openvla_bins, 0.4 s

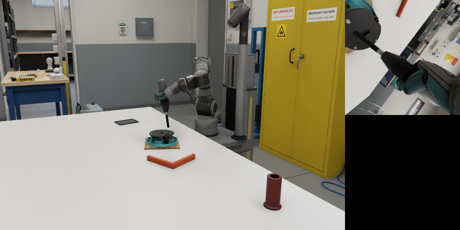R -73 -79 1382, -81 18 55, -49 31 -82, 0, tips 14 38 101, 17 42 103, 4 32 101. Base. Camera 448, -1 -97 -23

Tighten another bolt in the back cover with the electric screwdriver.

147 127 131 123 138 147 0 128 128 128 128 128 128 128 128 128 128 128 128
